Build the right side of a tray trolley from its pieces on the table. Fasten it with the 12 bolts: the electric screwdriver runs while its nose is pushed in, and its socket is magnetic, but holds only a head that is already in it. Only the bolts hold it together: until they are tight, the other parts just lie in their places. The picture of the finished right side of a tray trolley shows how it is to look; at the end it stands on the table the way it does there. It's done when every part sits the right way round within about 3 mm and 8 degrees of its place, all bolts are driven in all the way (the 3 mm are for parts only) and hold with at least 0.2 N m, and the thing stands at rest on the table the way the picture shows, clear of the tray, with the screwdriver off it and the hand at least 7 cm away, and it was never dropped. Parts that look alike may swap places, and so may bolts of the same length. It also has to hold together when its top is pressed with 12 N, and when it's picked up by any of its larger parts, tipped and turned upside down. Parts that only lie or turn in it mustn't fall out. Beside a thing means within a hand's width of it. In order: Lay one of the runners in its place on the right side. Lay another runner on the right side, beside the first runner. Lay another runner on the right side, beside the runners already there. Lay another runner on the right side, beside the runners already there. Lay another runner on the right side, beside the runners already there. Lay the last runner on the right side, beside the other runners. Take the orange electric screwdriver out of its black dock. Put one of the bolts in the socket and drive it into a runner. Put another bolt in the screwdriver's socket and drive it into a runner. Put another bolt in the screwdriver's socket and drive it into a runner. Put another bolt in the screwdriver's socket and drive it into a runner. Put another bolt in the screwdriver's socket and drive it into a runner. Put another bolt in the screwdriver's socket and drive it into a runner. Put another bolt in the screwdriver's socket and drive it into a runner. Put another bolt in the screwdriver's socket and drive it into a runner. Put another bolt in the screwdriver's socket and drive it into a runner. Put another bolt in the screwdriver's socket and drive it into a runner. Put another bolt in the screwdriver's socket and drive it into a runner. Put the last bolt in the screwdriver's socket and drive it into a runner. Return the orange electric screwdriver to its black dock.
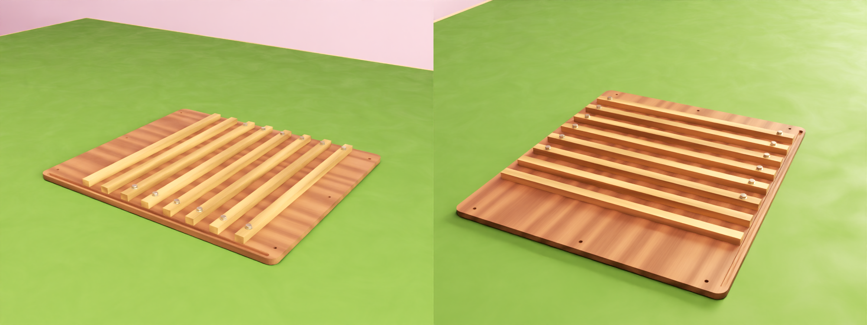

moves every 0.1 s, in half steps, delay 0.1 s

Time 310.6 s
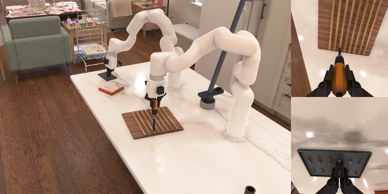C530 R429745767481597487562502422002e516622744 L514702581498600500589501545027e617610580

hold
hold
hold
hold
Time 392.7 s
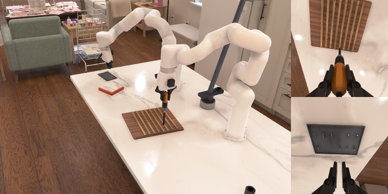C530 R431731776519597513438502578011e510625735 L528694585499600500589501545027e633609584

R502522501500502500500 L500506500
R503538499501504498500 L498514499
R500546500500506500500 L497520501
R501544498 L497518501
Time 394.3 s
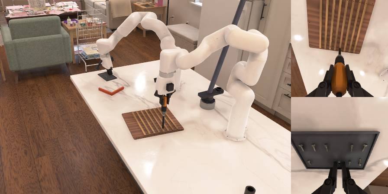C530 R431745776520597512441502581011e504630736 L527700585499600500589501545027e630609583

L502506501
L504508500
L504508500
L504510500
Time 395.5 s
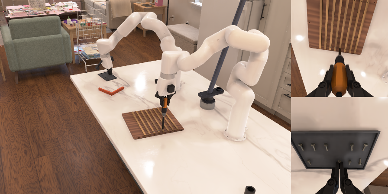C530 R431745776520597512441502581002e504630736 L528702585497600499589503545027e631609584

hold
hold
hold
hold
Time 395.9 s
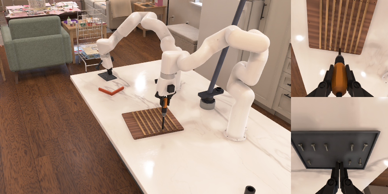C530 R431745776520597512441502581002e504630736 L528702585497600499589503545027e631609584

hold
hold
hold
hold
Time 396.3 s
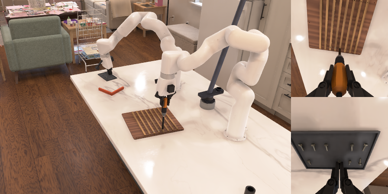C530 R431745776520597512441502581002e504630736 L528702585497600499589503545027e631609584

L505512498
R500502500
L505512498
hold
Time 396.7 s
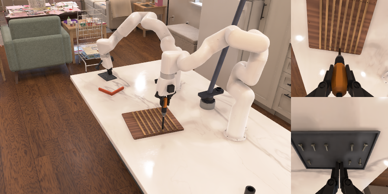C530 R431745776520597512441502581002e504630736 L528702585497600500589502545027e631609584

L507512499
L509512500
L508512501
hold
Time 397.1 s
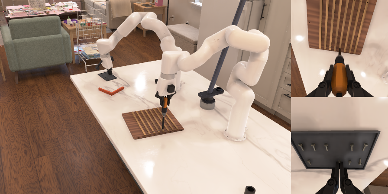C530 R431745776520597512441502581002e504630736 L528702585497600500589503545027e632609584

hold
L504512500
L503512499
hold
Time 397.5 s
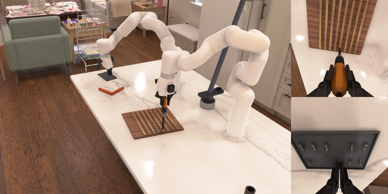C530 R431745776520597512441502581002e504630736 L528702586497600499589503545027e632609584

L505512498
hold
hold
hold
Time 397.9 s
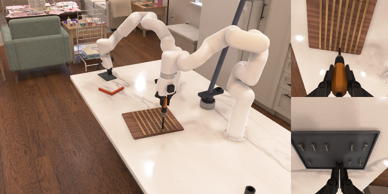C530 R431745776520597512441502581002e504630736 L528702585497600499589503545027e631609584

hold
hold
hold
hold
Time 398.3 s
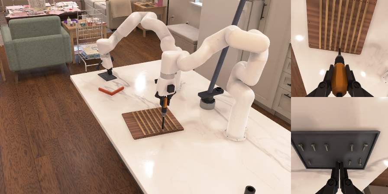C530 R431745776520597512441502581002e504630736 L528702585498600499589503545027e631609584

hold
hold
hold
hold
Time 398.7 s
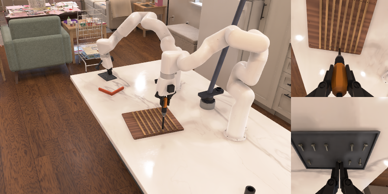C530 R431745776520597512441502581002e504630736 L528702585498600499589502545027e631609584

hold
hold
L505512498
L507512499
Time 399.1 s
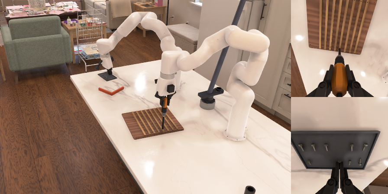C530 R431745776520597512441502581002e504630736 L528702585498600499589502545027e631609584

hold
L508514501
hold
hold
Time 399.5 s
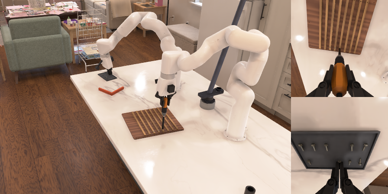C530 R431745776520597512441502581002e504630736 L528702585497600500589503545027e631609584

L504512502
hold
hold
L504512500
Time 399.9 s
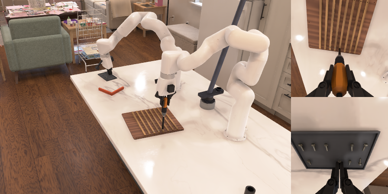C530 R431745776520597512441502581002e504630736 L528702586497600499589503545027e631609584

L505514498
hold
hold
hold
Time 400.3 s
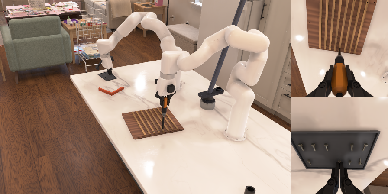C530 R431745776520597512441502581002e504630736 L528702586498600499589502545027e631609584

hold
hold
hold
hold
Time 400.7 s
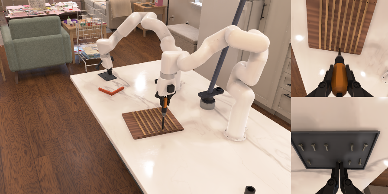C530 R431745776520597512441502581002e504630736 L528702585498600499589502545027e631609584

hold
hold
hold
hold
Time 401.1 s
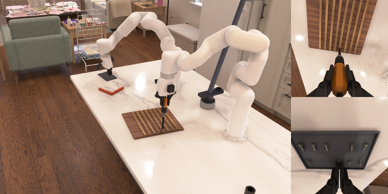C530 R431745776520597512441502581002e504630736 L528702585498600499589503545027e631609584

L505512498
L506512496
hold
L507512499
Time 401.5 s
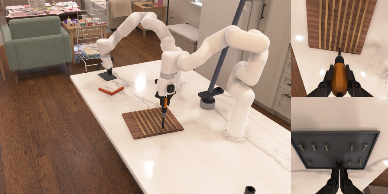C530 R431745776520597512441502581002e504630736 L528702585498600500589502545027e631609584

L508514501
L507514503
hold
L506512502
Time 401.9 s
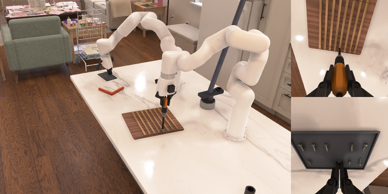C530 R431745776520597512441502581002e504630736 L528702586497600500589503545027e632609584

L504512502
L502512501
L501512498
hold
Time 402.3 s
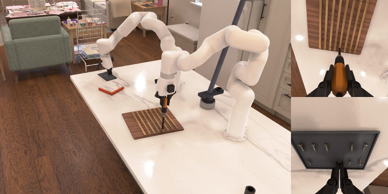C530 R431745776520597512441502581002e504630736 L528702586498600499589502545027e631609584

L505512498
hold
L507512499
hold
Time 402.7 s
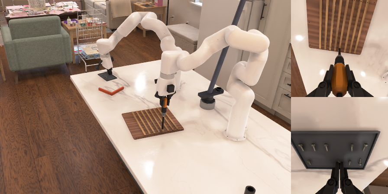C530 R431745776520597512441502581002e504630736 L528702585498600499589502545027e631609584

hold
hold
hold
hold
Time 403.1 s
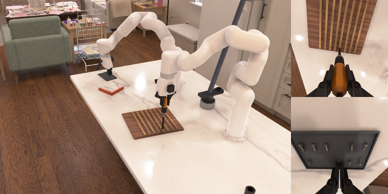C530 R431745776520597512441502581002e504630736 L528702585498600499589502545027e631609584

hold
hold
hold
hold
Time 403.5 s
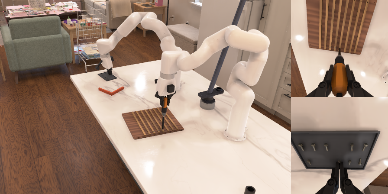C530 R431745776520597512441502581002e504630736 L528702585498600499589502545027e631609584

hold
hold
hold
hold
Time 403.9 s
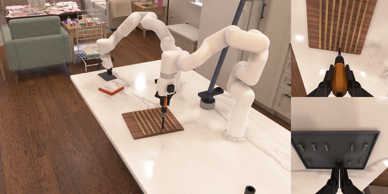C530 R431745776520597512441502581002e504630736 L528702585498600499589502545027e631609584

hold
hold
hold
hold
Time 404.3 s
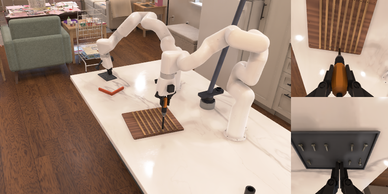C530 R431745776520597512441502581002e504630736 L528702585498600499589502545027e631609584

hold
hold
hold
hold
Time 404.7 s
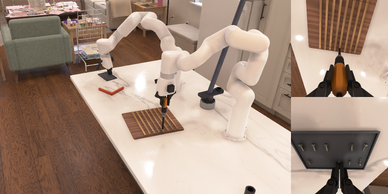C530 R431745776520597512441502581002e504630736 L528702585498600499589502545027e631609584

hold
hold
hold
hold
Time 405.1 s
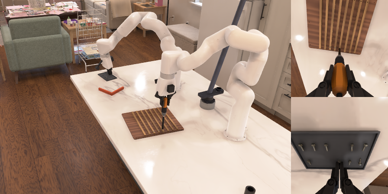C530 R431745776520597512441502581002e504630736 L528702585498600499589502545027e631609584

hold
hold
hold
hold
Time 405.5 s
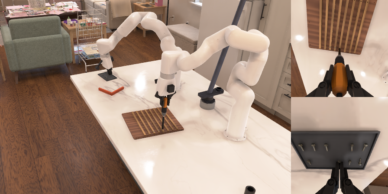C530 R431745776520597512441502581002e504630736 L528702585498600499589502545027e631609584

hold
hold
hold
hold
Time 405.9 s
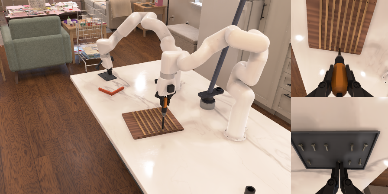C530 R431745776520597512441502581002e504630736 L528702585498600499589502545027e631609584

hold
hold
hold
hold
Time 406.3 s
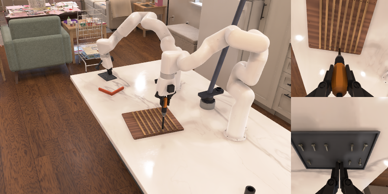C530 R431745776520597512441502581002e504630736 L528702585498600499589502545027e631609584

hold
hold
hold
hold
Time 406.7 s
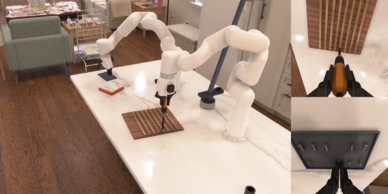C530 R431745776520597512441502581002e504630736 L528702585498600499589502545027e631609584

hold
hold
hold
hold
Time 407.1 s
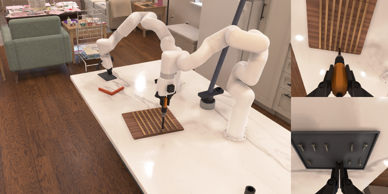C530 R431745776520597512441502581002e504630736 L528702585498600499589502545027e631609584

hold
hold
hold
hold
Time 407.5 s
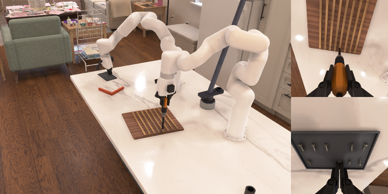C530 R431745776520597512441502581002e504630736 L528702585498600499589502545027e631609584

hold
hold
hold
hold
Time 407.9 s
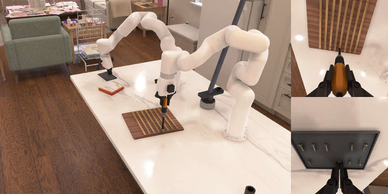C530 R431745776520597512441502581002e504630736 L528702585498600499589502545027e631609584

hold
hold
hold
hold
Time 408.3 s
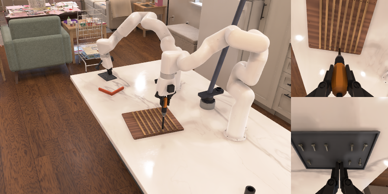C530 R431745776520597512441502581002e504630736 L528702585498600499589502545027e631609584

hold
hold
hold
hold
